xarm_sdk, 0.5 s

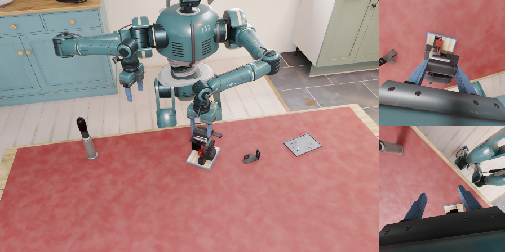R 286 -271 272, 0 0 -100, -82 57 0, 72. L 446 -22 157, 0 -1 -100, -57 -82 0, 61. Base. Camera 1342 -214 1029, -73 12 -68, 17 99 -1
right.set_servo_cartesian([285.8, -271.4, 272.0, 179.9, -0.1, -124.5])
right.set_gripper_position(554)
left.set_servo_cartesian([446.2, -21.7, 156.6, 179.7, -0.3, -34.8])
left.set_gripper_position(469)
base.move(0.0, 0.0, 0.0)

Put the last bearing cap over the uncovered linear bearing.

right.set_servo_cartesian([285.9, -271.5, 272.2, 179.9, -0.1, -124.5])
left.set_servo_cartesian([446.6, -21.4, 143.4, 179.7, -0.2, -34.8])
left.set_gripper_position(393)
